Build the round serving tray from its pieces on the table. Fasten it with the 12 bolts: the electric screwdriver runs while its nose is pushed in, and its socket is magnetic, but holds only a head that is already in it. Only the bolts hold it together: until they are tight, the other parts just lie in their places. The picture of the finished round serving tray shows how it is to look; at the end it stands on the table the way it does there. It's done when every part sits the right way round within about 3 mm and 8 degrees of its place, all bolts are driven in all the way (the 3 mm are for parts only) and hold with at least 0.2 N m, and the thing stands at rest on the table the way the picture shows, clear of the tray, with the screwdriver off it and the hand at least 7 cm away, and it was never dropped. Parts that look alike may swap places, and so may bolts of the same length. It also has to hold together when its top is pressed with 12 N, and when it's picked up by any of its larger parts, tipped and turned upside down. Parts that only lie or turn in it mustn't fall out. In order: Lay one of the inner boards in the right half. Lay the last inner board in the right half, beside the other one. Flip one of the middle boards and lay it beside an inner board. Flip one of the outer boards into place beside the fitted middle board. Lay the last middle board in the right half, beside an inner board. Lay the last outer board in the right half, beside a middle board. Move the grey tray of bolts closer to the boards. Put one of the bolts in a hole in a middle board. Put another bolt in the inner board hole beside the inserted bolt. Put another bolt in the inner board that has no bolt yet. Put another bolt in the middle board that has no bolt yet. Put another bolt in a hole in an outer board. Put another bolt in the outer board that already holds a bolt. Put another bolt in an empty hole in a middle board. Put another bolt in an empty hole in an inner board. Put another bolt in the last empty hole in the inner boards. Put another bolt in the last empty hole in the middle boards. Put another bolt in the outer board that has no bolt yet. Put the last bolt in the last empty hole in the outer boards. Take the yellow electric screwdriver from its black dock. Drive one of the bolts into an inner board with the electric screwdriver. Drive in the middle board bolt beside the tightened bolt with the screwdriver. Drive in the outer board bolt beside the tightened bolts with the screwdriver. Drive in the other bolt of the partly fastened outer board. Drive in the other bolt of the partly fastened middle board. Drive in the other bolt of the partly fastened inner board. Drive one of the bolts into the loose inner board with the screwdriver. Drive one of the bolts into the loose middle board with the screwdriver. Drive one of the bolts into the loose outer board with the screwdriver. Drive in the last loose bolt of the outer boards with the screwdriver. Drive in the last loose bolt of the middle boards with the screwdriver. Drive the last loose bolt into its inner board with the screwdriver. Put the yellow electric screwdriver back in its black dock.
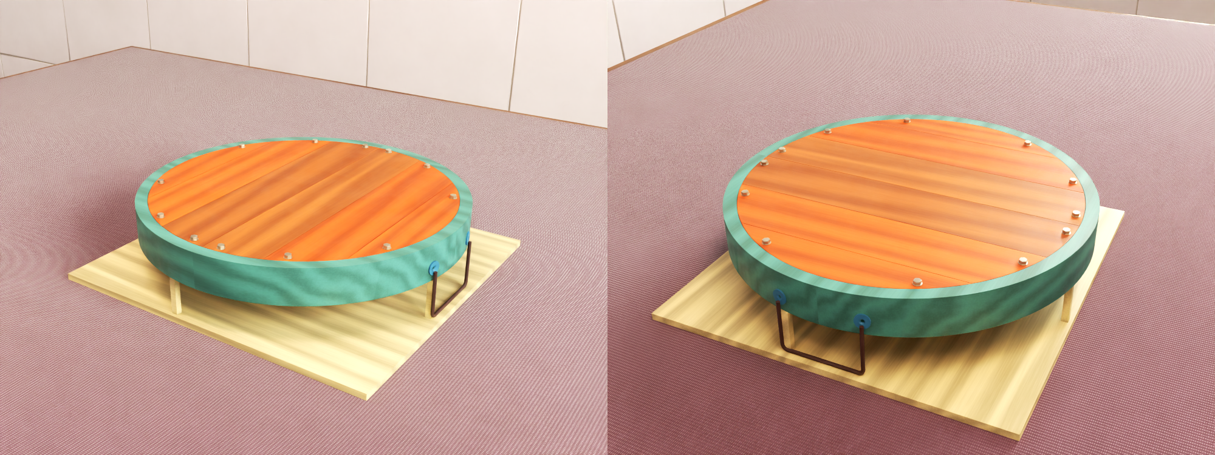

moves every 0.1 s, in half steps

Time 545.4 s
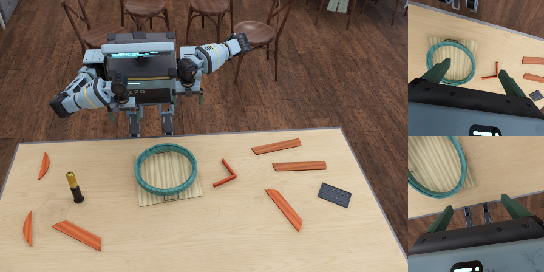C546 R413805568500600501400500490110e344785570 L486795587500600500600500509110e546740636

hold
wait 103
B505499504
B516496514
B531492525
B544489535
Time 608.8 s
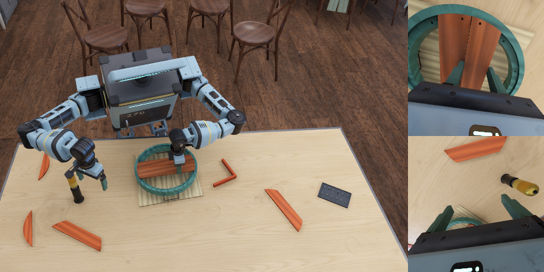C546 R390817484500600500409500542110e325782521 L475857539497600502522502402052e543810575

L501506502495500497500
hold
L501504502
hold
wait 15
L501504502499500498514
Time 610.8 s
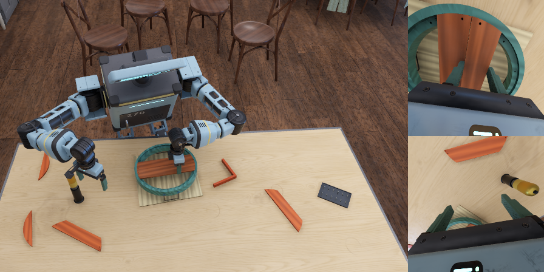C546 R390817484500600500409500542110e325782521 L475857539499600500522500402052e543810575

L501504502499500498509
hold
hold
hold
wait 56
R500500500500502500500 L500500500
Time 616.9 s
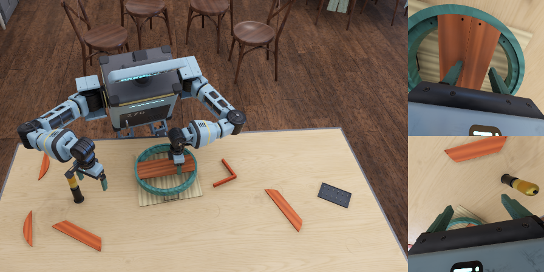C546 R390817484500600500409500542110e325782521 L475857539499600500522500402061e543810575

R499502498500510500500 L502480499
R499502498500518500500 L504454501e506470498
R497504497500526500500 L522436504
R494506493500532500460 L546430510500498500500
R493512490500536500460 L566438514
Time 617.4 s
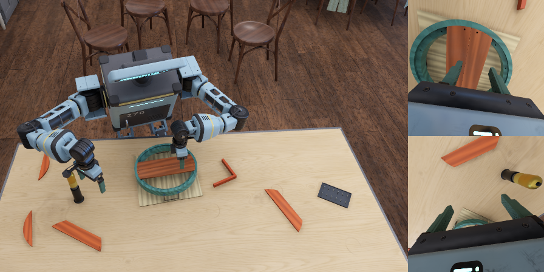C546 R390818483500600500419500559103e325782521 L480845541499600500523500403061e547803578

R490514486500536500466 L580450517500496500500
R487516483500536500500 L587460519e552474564
R484518482500536500500 L589464520500498500500e552458573
R484518480500536500500 L589468520500498500500
R483520478498536501500 L589470520500496500500e537476573
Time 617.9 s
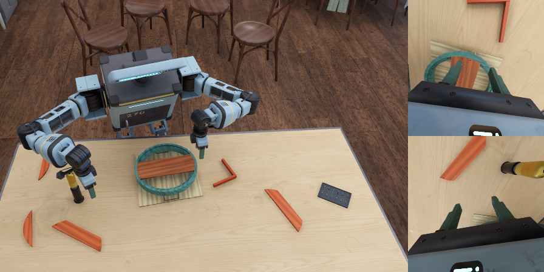C546 R386823479500600501444500583069e324784521 L504833546499600499525499403061e561795596

R483522478498536501500 L591470520
R481524476500536500500 L593472521501498498500
R478524475500534500500 L594474523501496498500
R478524475500534500500 L594476523
R480526474500536500500 L590476522500498500500
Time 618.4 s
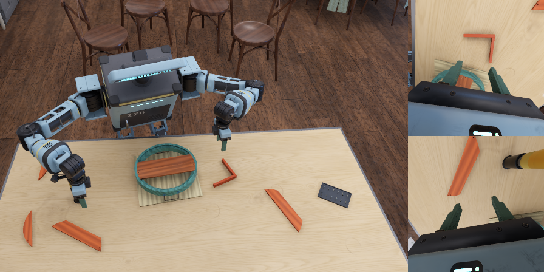C546 R380829472500600500476500597069e323787522 L529825552499600499528500404061e568792616

R480526473500536500500 L583476522500496500500
R478526473498536501500 L576476520
R476526476498536501500 L571478517501498498500e504488536
R478526475500534500500 L562482513501496498500
R478526475500534500500 L555486511
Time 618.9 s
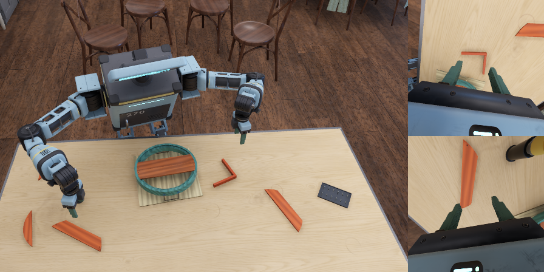C546 R374836465500600500510500599069e323789522 L550819557499600500531500405061e570790627

R481528478500534500500 L546490510500496500500
R484520482500530500500 L538490508500494500500
R487516485498526501500 L520494505
R490516488498524501500
R493518490500520500500 L500500500
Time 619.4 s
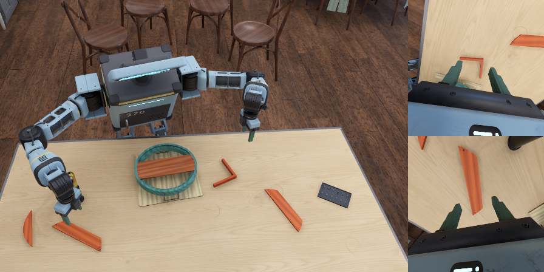C546 R370842460500600500537500593069e323791521 L558817559499600500533500406061e570789630

R495516491500514500500
R496518493500508500500
R497520497
R498514499
hold
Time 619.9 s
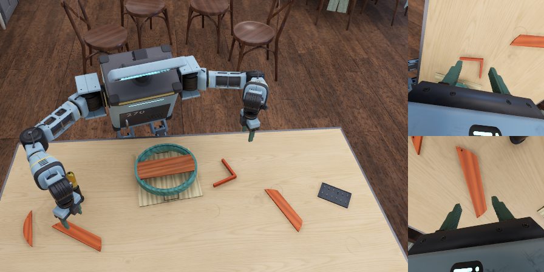C546 R369847458500600500544500590069e324793521 L558817559499600500533500406061e570789630

hold
hold
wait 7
R500504500
R500524500
R500548500
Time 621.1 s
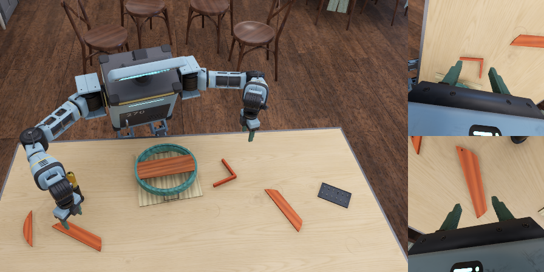C546 R369849458500600500544500590069e324794521 L558817559499600500533500406061e570789630

R500568500
R500578500
R501574502
R502564501
R502552499
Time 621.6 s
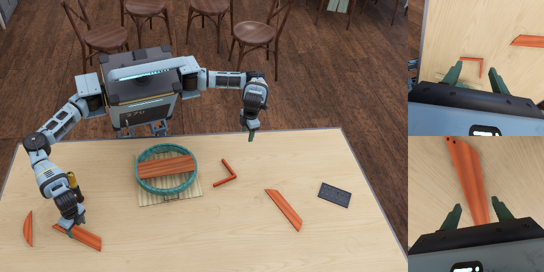C546 R369868458500600500544500590069e325801521 L558817559499600500533500406061e570789630

R500544500
R500530500
R502520499
R502510499
hold
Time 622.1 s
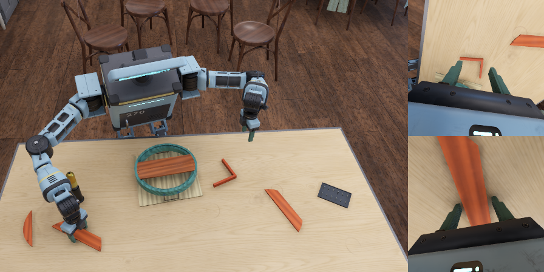C546 R369876458500600500544500590069e327804520 L558817559499600500533500406061e570789630

hold
hold
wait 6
R500500500500500500472
hold
hold
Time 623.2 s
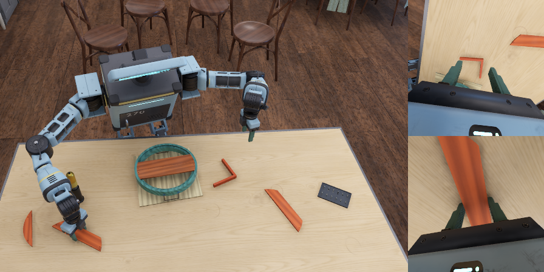C546 R369876458500600500544500590052e327804520 L558817559499600500533500406061e570789630

hold
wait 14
L500500500500500500507
R500482500
R500452500
R505422503
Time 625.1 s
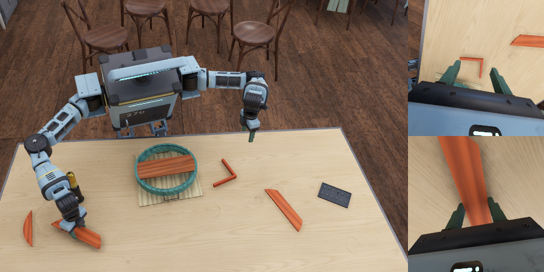C546 R369869458500600500544500590052e326803521 L558817559499600500533500406068e570789630

R512404507e492460500
R525404514502508493500
R536412525508518483500
R545422533512524476500
R550430538514526475500
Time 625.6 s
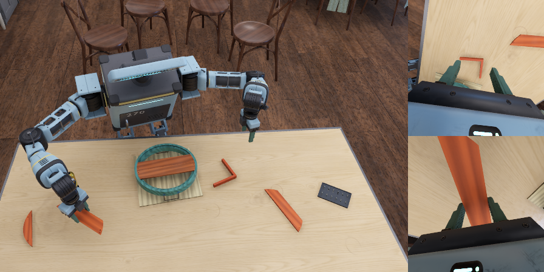C546 R379844465514599504555489582052e323795522 L558817559499600500533500406068e570790630

R555436540514526477500 L499500498497502505500
R560438543516526477500 L497500497495506512500
R565440546516524477500e497486503 L490496495491512519500
R567444545517524479500 L482494488489514526500
R569446545519524478500 L475492484485516529500
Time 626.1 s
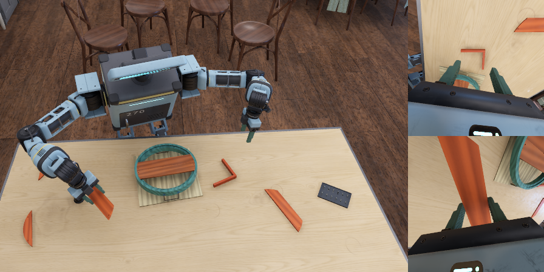C546 R396828477536592513569464564052e322791523 L555816557482598493525498403068e570789632

R571448546521524477500 L468492482485516529500
R574446547521522479500 L461484480485516529500
R576448547521522479500 L454482476484516530500
R574448547523522479500e509492493 L447482474482514530500
R573450550526520480500 L440480473481514528500e500510494
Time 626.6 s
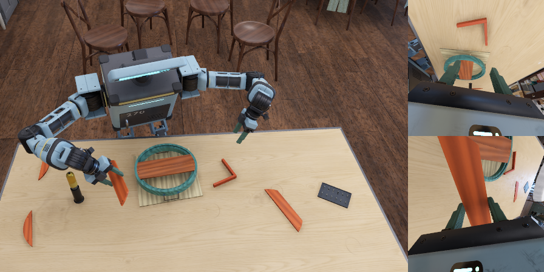C546 R416814490557580521570440538052e324790521 L542812550454587483512488402068e570792632

R572450548526520480500 L438478472481514528500
R571450546526520480500 L435476469479514527500
R570458542526518480500 L432480465479512527500
R569456538527516480500 L428476460479512529500
R567456537528516482500 L426474461479512527500e497512476
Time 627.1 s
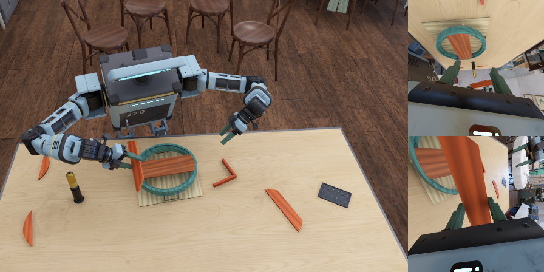C546 R436801502574561527562422508052e328790519 L523805541431568475505471405068e570795627

R563458540529516484500 L424474461477510527500
R560462541530514483500 L423474464477510527500
R555466540530512481500 L425476463476508526500
R550468536530512481500 L425476463474508526500e494520471
R547468532530512483500 L423474464474508526500
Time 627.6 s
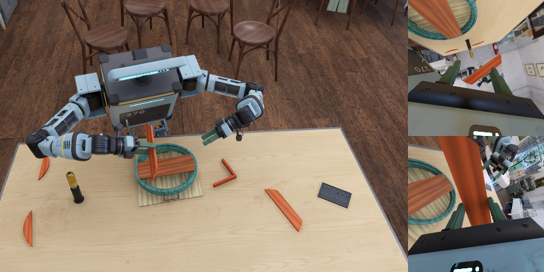C546 R452791513586540532548415477052e333791516 L502798531415542469507451413068e568800619

R542470530533510484500 L425474463474506526500
R536474525532508482500 L429476464474504526500
R531480520530506483500 L432480467474504526500e483536463
R525484514529506485500 L437480470476502524500
R518488512527504486500 L445482474479502521500
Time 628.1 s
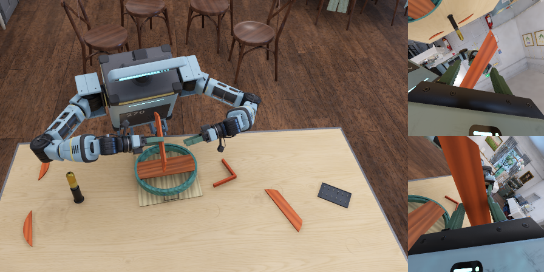C546 R461785519593517534533420449052e337796514 L483792521407513466517434427068e564809608

R513492509525502487500 L454486478481500520500
R507494504522502490500 L459490481484500515500
R505496503519502493500 L462494484488500510500
R502498501515500494500 L467496487495500505500
R501500502510500493500 L470498488e490498480
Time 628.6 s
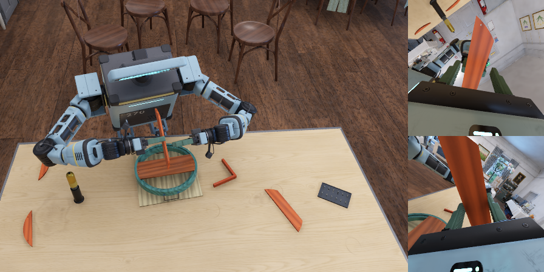C546 R462784520594503534526428435052e338803515 L473790517406500466524429434068e558818600

R500500500507500496500 L481500491
L493500496
hold
hold
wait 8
L498500501
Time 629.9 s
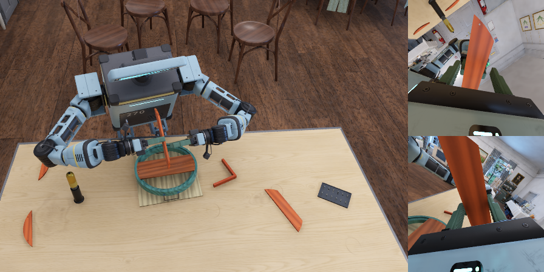C546 R462784520594501534525429434052e338805515 L471790516406500466524429434068e557817598

L491500496
L479498491
L476498488501500502500
L476498490
L483500492
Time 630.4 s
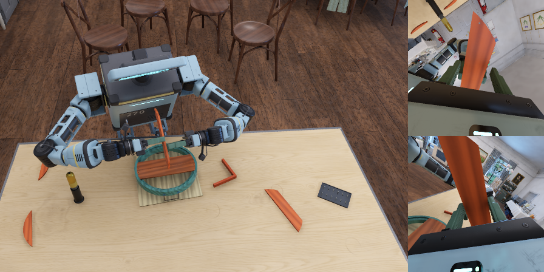C546 R462784520594501534525429434052e338805515 L466790514406499466524429434068e555817595

L486500496
hold
L498500499
hold
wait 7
L500500500500500500473
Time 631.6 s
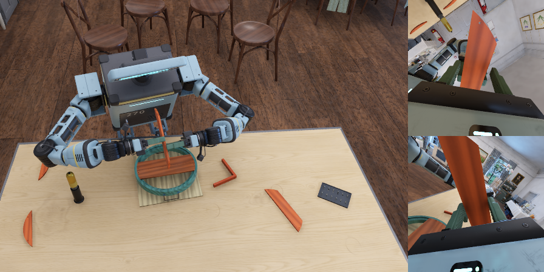C546 R462784520594501534525429434052e338805515 L464790513406499466525429434068e554817593

hold
hold
hold
hold
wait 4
R501500502500500500514
